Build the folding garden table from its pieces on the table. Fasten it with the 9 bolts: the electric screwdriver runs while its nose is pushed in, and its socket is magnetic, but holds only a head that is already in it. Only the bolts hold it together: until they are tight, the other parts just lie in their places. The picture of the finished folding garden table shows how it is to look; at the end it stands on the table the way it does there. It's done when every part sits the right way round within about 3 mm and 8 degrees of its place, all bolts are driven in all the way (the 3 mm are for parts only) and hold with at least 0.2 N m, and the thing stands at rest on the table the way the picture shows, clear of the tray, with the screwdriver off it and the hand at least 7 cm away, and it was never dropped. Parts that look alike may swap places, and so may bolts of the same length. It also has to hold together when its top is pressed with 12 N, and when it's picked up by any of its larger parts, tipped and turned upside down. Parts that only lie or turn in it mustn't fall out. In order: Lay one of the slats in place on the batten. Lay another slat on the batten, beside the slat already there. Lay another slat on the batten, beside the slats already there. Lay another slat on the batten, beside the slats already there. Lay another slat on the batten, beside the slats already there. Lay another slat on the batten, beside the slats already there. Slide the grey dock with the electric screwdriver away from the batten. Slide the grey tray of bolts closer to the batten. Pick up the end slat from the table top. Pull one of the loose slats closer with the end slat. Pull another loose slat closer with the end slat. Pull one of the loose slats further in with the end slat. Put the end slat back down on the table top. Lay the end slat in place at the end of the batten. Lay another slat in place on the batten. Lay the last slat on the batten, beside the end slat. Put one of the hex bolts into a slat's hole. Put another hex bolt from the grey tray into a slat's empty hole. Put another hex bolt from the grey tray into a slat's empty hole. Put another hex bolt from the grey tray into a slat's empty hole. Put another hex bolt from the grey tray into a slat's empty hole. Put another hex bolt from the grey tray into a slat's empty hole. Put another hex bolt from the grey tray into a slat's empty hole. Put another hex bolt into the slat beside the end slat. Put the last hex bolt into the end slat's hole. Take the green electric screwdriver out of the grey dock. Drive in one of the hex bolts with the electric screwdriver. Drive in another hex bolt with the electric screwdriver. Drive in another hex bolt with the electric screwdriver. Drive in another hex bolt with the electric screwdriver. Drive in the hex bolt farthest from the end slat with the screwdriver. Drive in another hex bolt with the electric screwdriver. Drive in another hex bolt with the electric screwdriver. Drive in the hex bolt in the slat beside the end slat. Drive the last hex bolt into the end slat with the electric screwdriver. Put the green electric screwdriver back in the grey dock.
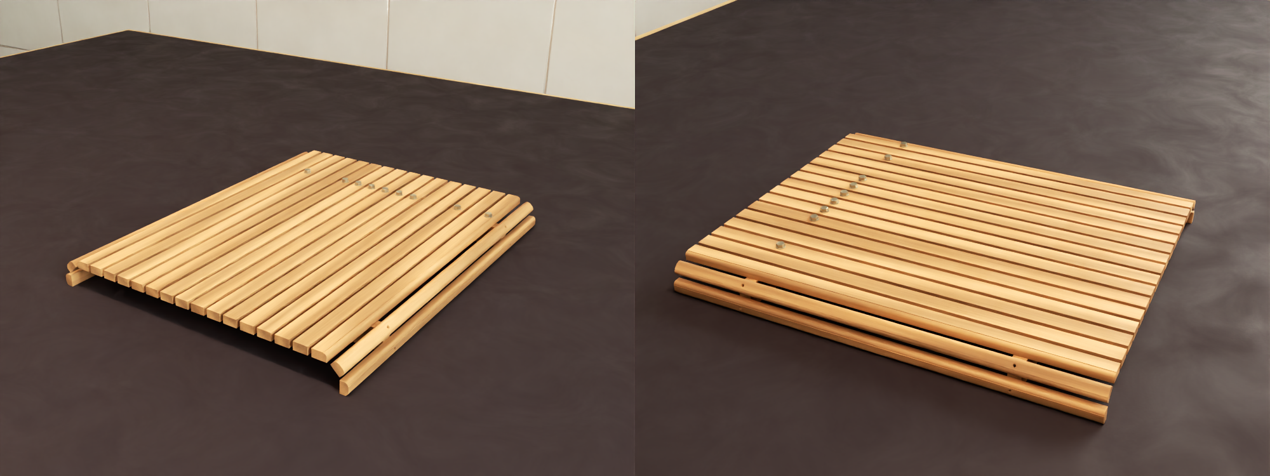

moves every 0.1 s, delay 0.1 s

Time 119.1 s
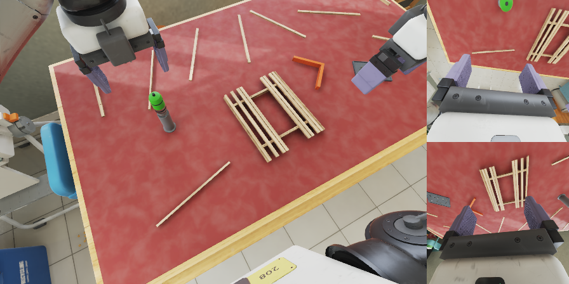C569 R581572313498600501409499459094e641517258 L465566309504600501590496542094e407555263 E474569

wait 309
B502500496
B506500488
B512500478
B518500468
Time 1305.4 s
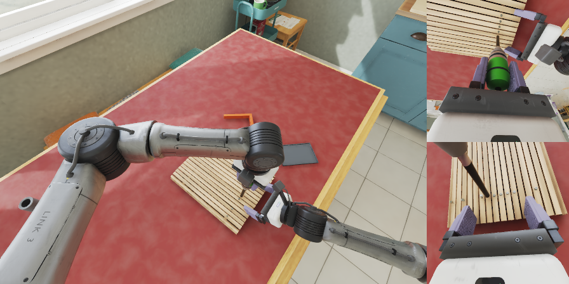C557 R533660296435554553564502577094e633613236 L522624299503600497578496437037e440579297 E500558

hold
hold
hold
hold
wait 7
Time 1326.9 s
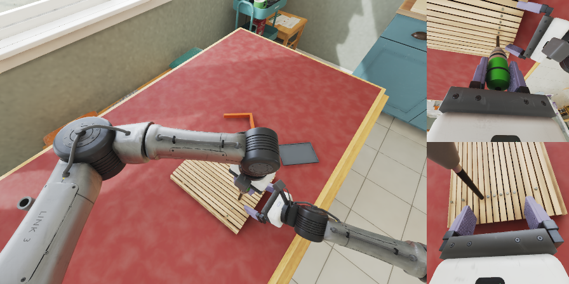C557 R533658296435554553564502577094e633612237 L520625296502600497578496437037e439579297 E500558

hold
hold
hold
hold
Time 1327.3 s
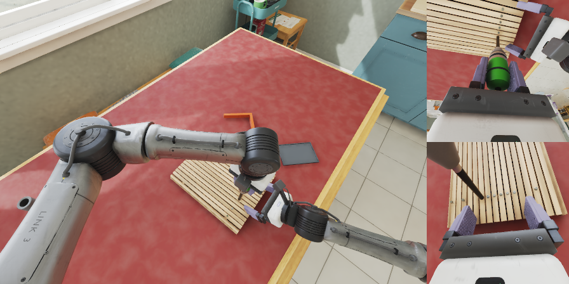C557 R533658296435554553564502577094e633612237 L520625296502600497578496437037e439579297 E500558

hold
hold
hold
hold
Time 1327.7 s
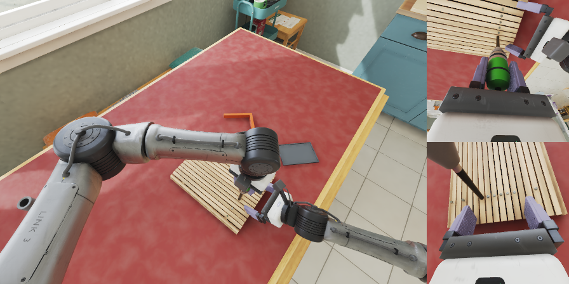C557 R533658296435554553564502577094e633612237 L520625296502600497578496437037e439579297 E500558

hold
hold
hold
hold
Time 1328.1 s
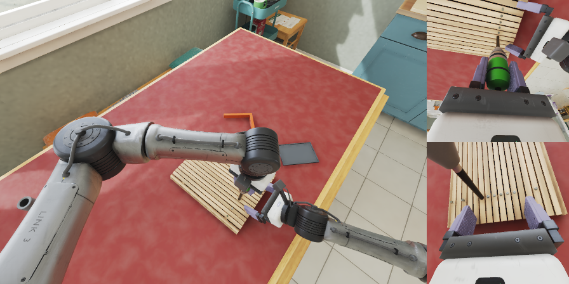C557 R533658296435554553564502577094e633612237 L520625296502600497578496437037e439579297 E500558

hold
hold
hold
hold
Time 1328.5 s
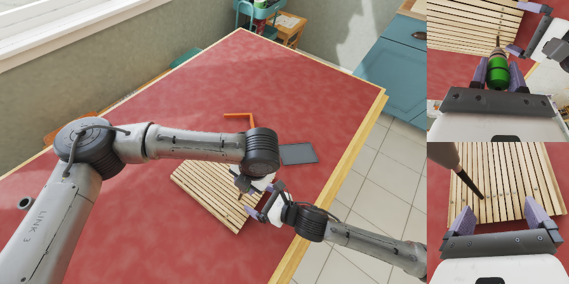C557 R533658296435554553564502577094e633612237 L520625296502600497578496437037e439579297 E500558

hold
hold
hold
hold
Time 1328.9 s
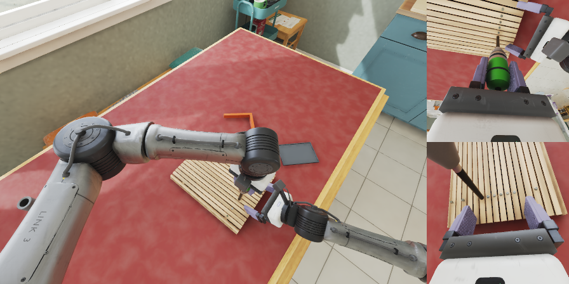C557 R533658296435554553564502577094e633612237 L520625296502600497578496437037e439579297 E500558

hold
hold
hold
hold
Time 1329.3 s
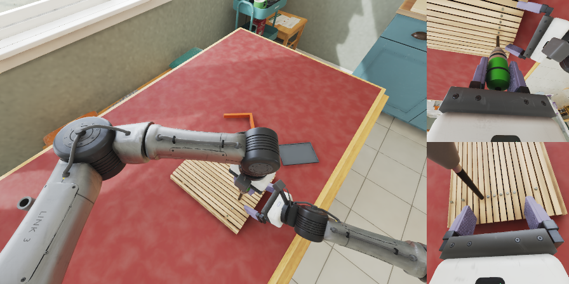C557 R533658296435554553564502577094e633612237 L520625296502600497578496437037e439579297 E500558

hold
hold
hold
hold
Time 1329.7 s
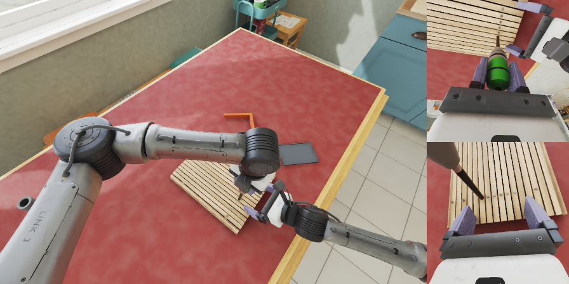C557 R533658296435554553564502577094e633612237 L520625296502600497578496437037e439579297 E500558

hold
hold
hold
hold
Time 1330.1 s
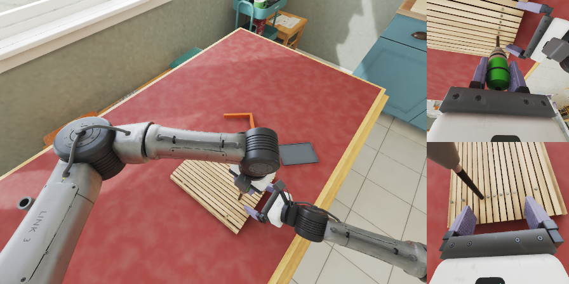C557 R533658296435554553564502577094e633612237 L520625296502600497578496437037e439579297 E500558

hold
hold
hold
hold
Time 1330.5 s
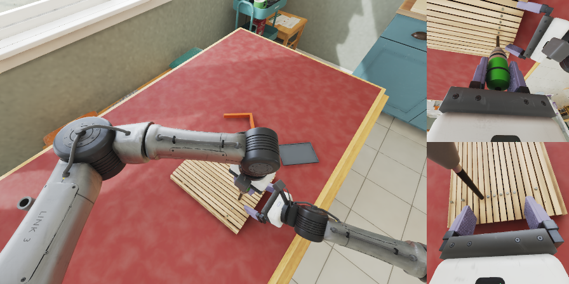C557 R533658296435554553564502577094e633612237 L520625296502600497578496437037e439579297 E500558

hold
hold
hold
hold
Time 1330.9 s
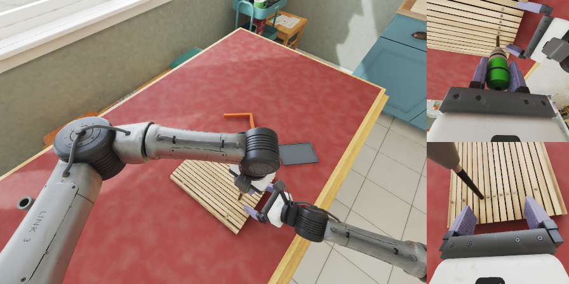C557 R533658296435554553564502577094e633612237 L520625296502600497578496437037e439579297 E500558

hold
hold
hold
hold
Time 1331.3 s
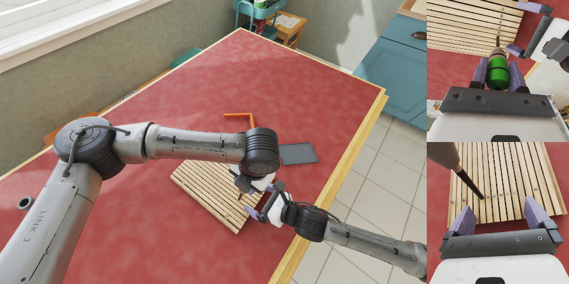C557 R533658296435554553564502577094e633612237 L520625296502600497578496437037e439579297 E500558

hold
hold
hold
hold
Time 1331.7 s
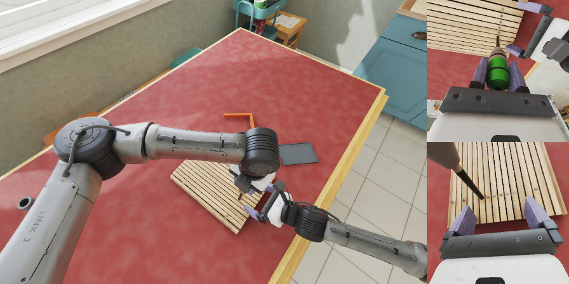C557 R533658296435554553564502577094e633612237 L520625296502600497578496437037e439579297 E500558

hold
hold
hold
hold
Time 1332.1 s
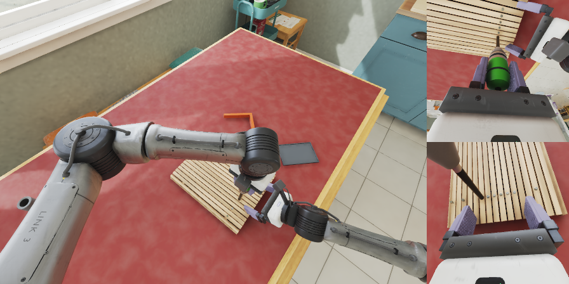C557 R533658296435554553564502577094e633612237 L520625296502600497578496437037e439579297 E500558

hold
hold
hold
hold
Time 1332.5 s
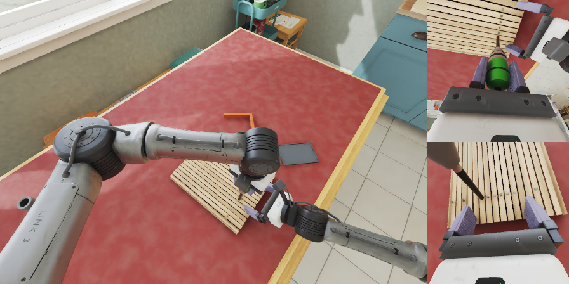C557 R533658296435554553564502577094e633612237 L520625296502600497578496437037e439579297 E500558

hold
hold
hold
hold
